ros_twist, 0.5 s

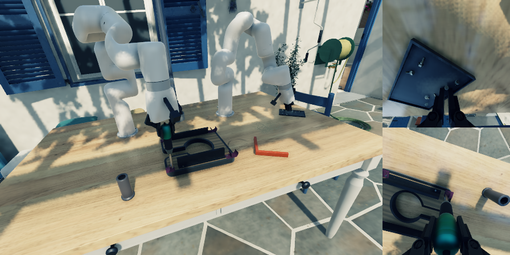R 520 -136 206, 0 0 -100, 28 -96 0, 36. L 217 715 32, 4 34 -94, -99 11 0, 7. Camera 1072 -184 487, -86 22 -46, 29 95 -8

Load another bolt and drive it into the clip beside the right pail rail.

right_twist: {linear: {x: 0.000, y: -0.002, z: -0.003}, angular: {x: 0.00, y: 0.00, z: 0.00}}
right_gripper: {position: 0.000}
left_twist: {linear: {x: 0.000, y: 0.000, z: -0.001}, angular: {x: 0.00, y: 0.00, z: 0.00}}
left_gripper: {position: 0.000}
